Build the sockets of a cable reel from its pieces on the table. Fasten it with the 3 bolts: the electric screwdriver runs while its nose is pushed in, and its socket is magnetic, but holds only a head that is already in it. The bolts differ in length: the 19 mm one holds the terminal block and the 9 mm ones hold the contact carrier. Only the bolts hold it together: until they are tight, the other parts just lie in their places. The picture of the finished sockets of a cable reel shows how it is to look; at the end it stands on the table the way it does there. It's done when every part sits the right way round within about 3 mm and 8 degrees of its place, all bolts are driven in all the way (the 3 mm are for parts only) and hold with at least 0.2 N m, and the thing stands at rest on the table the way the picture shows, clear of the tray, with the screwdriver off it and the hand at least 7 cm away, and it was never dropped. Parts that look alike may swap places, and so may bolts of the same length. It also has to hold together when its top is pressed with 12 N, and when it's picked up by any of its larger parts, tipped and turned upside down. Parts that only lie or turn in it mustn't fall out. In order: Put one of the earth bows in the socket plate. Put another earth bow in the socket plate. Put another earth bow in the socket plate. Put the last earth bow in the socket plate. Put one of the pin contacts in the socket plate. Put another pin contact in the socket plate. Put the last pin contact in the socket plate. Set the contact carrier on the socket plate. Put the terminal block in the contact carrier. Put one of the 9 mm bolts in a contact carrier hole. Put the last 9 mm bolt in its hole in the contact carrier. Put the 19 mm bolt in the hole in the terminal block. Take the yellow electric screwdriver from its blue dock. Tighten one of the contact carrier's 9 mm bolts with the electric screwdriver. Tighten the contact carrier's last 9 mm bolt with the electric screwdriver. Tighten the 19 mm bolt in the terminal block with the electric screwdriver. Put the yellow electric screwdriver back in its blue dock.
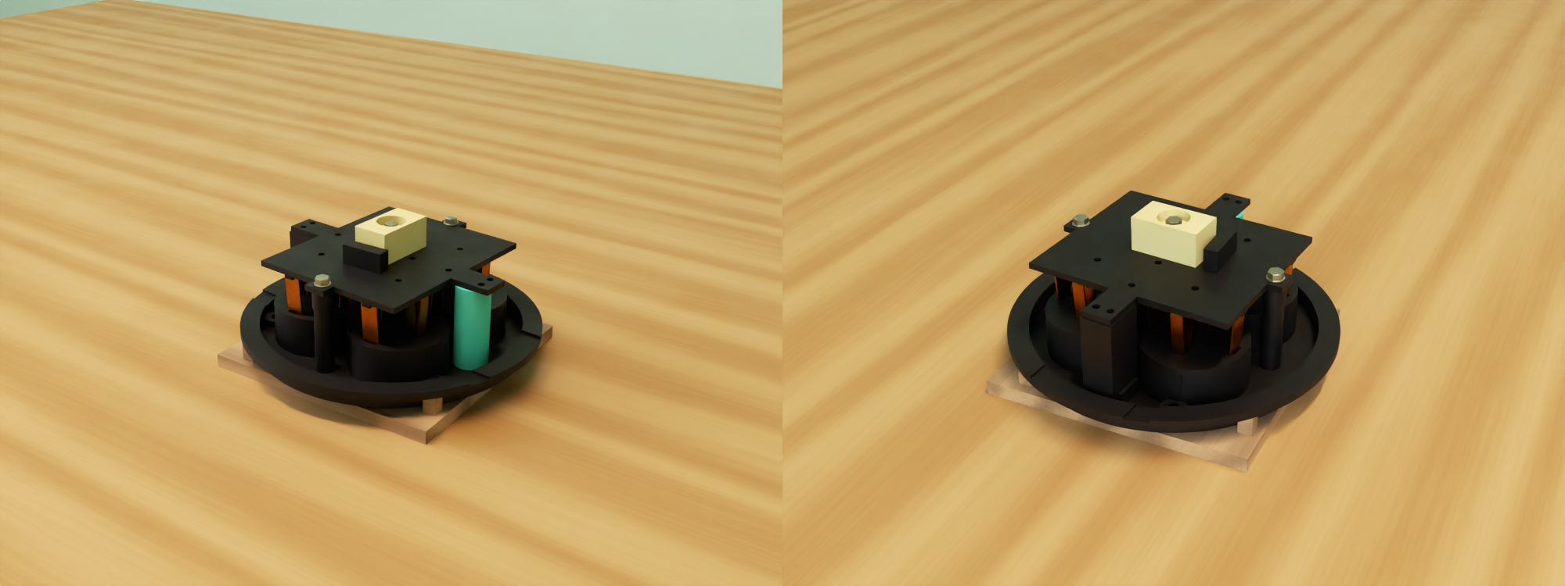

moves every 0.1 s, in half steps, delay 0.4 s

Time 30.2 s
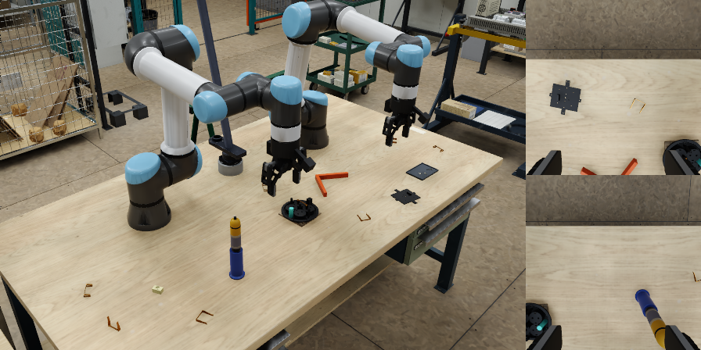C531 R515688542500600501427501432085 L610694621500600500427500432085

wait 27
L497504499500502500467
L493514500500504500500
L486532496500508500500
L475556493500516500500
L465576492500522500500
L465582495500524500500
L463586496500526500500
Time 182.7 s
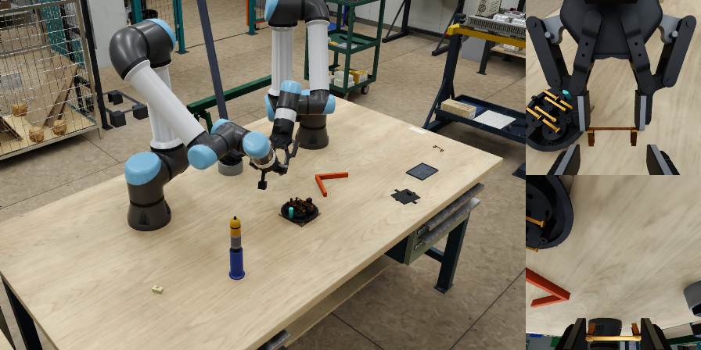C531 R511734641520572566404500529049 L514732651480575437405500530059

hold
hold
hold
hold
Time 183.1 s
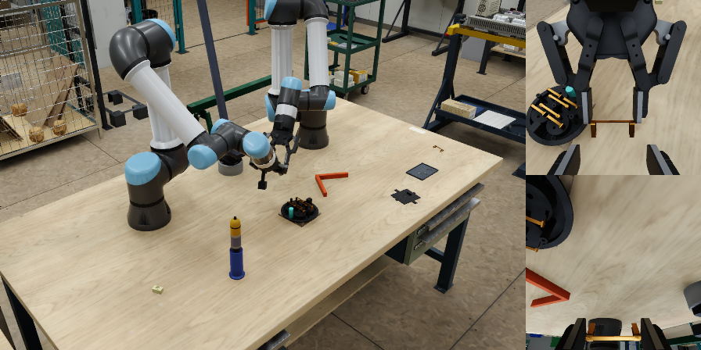C531 R511734641520572566404500529049 L514730653481575437405501530059

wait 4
L500500500500500500505
R505502493496504505500 L510500506502496503500
R512504481488508511500 L526502513506492506500
R523506464475518521500 L549502525510486510500
R533510446463526531500 L573504538514478515500
R541512435453534534500 L587506547516474516500
R541512435449536532500 L591508545518472515500
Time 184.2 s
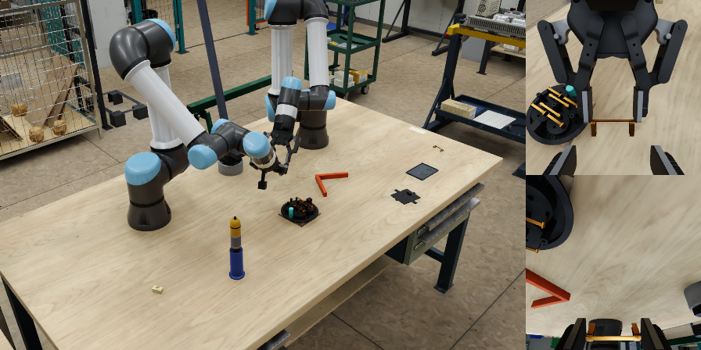C531 R511734641520573565405500530049 L515730654481575437404500529063

R541514435447538528500 L592506543519470517500
R541518435446540527500 L593506545519470517500
R534528448455532519500 L593506545518470515500
R522540466470520508500 L595506544518470515500
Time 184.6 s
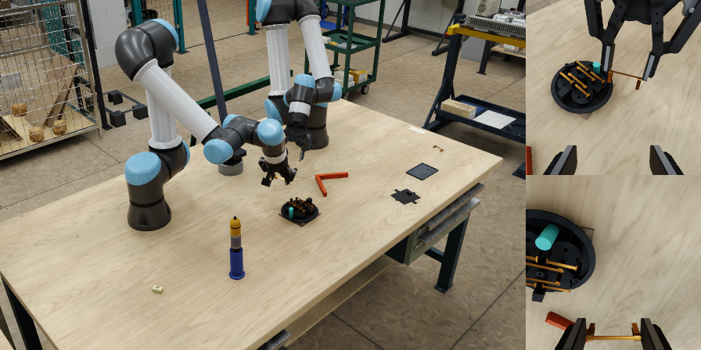C531 R518737630512590542413489548049 L529731661481579441402487514064

R509540483483510503500 L593504545520468514500
R501530495 L592504546519468512500
R500516500 L593504548519468512500
L595504549519468512500
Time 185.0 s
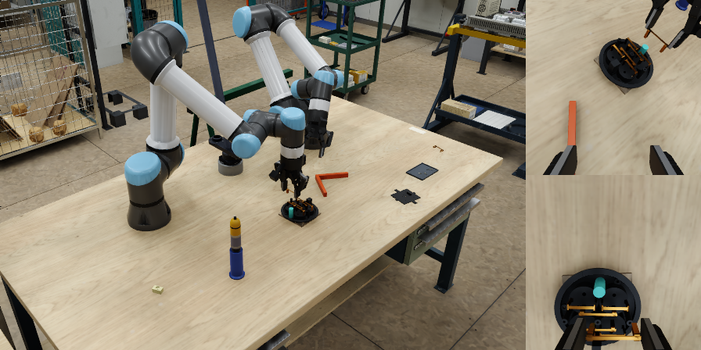C531 R526741617500600507430495572049 L549733670483583447404475491064

L595504549519468512500
L593506548518470511500
L596506550518468511500
L595506549518466511500
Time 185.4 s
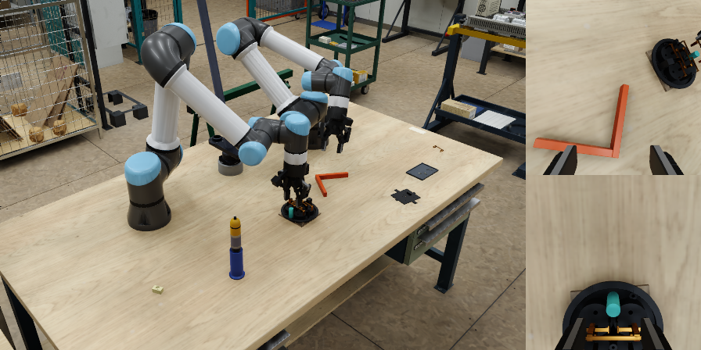C531 R527748615498600500434499575049 L569734680486587454412467465064

L596506546517466509500
L598506545517466509500
L598506545516466507500
L596506546517466506500
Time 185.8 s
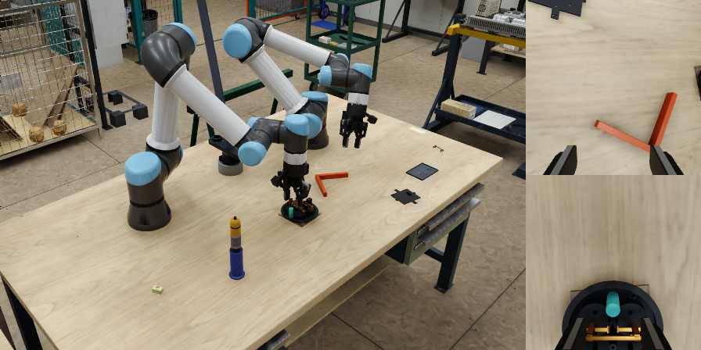C531 R527748615498600500434499575049 L589735691488591461427465442064

L595506544516466504500
L594506542515466505500
L595508544515464505500
L596510546515464503500
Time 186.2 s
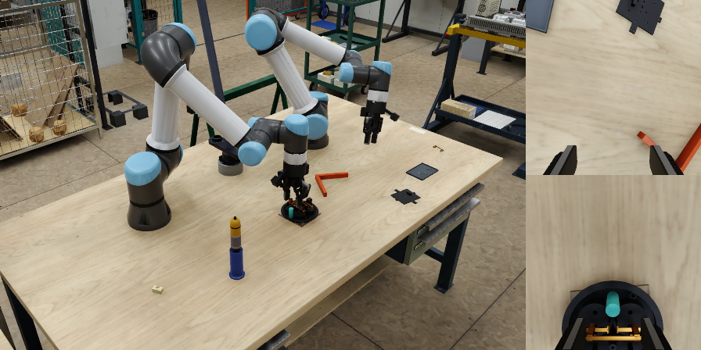C531 R527748615498600500434499575049 L610736700489594468447468422064

L596512546514466501500
L596510546514466501500
L595508544514464501500
L597506548514464501500
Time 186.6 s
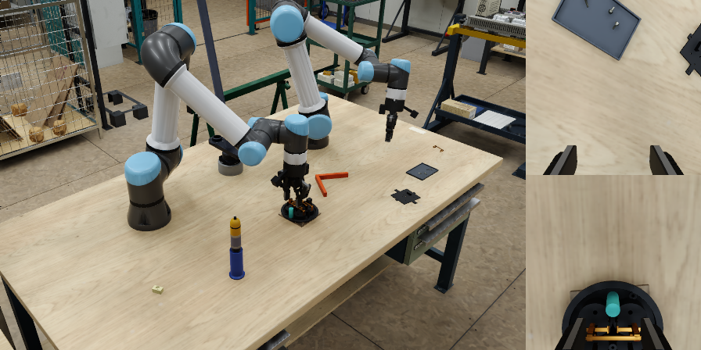C531 R527748615498600500434499575049 L630737710491597476471474408064

L597506548513464499500
L595506544513464499500
L592508543513464499500
L593506545512464497500
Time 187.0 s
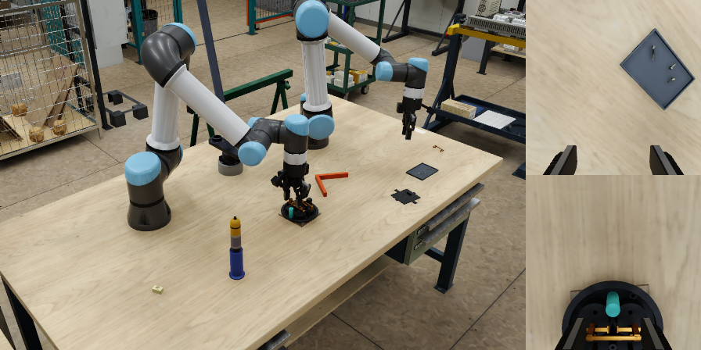C531 R527748615498600500434499575049 L650739720494599484496484401064

L592512546511466496500
L588522544511468496500
L565540532508476498500
L535554517505486497500
